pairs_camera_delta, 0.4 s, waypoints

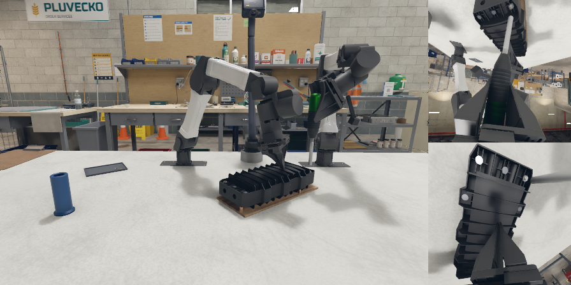R 210 70 713, 21 98 7, 86 -15 -49, 2. L 309 -72 715, -83 56 2, 8 16 -98, 35. Camera 312, 0 -98 -22

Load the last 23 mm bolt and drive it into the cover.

R: position x=+0 y=+0 z=+0 grip=+1 | L: position x=+0 y=-1 z=+0 rotation rx=-0.3 ry=+0.0 rz=+0.1 grip=-10
